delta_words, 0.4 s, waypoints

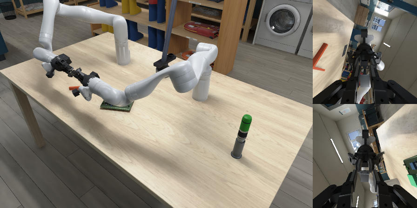R -438 617 1093, 74 -3 -67, 24 95 22, 34. L -401 617 1052, -75 2 66, -23 -95 -23, 20. Camera 831, 0 61 80, 100 0 0

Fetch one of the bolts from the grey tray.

R left 57 down 10 away 67 tipaway 3 ccw 2 tipleft 4 open 1 L right 46 down 20 away 9 tipnear 18 cw 12 tipright 3 close 20
